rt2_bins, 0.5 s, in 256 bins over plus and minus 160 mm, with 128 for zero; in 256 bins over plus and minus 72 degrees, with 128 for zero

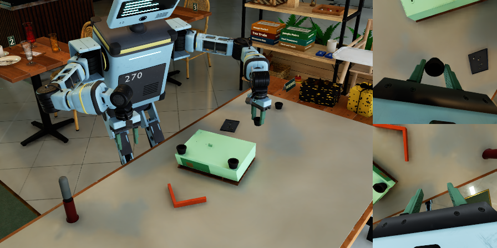R 522 -297 231, 0 0 -100, 0 -100 0, 60. L 579 342 143, -1 1 -100, -100 0 1, 45. Base. Camera 1729 -794 1060, -73 47 -51, 56 83 -4

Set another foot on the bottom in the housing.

0 128 128 128 128 128 128 117 178 62 146 128 128 128 174 128 128 128
